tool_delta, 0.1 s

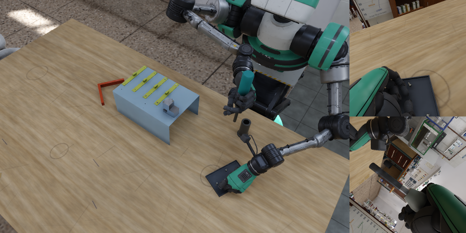R 159 678 556, -73 11 -67, 68 14 -72, 0, tips 15 52 120, 23 44 123, 5 36 118, -10 39 72, -22 37 69. L 185 1006 485, -29 91 29, 71 0 71, 2, tips 17 -35 106, 18 -60 108, 6 -44 74, -10 -40 66, -21 -39 60. Base. Camera 1013, -1 78 62, 100 1 0

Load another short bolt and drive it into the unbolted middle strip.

R499500499500501500500t514524485i491477485m499495496r500501494l502502491 L503502479500491500499t500500500i500501500m500500500r500500500l501500499 B500500500
